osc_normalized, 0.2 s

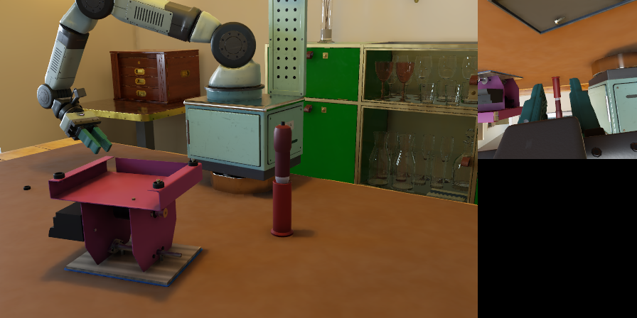R 223 -326 112, -2 81 -59, -100 -7 -7, 30. Camera 1062 734 417, -79 -56 -26, -57 82 -2

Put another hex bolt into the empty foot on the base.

[-0.161, -0.154, -0.150, 0.119, 0.038, -0.193, 0.36]
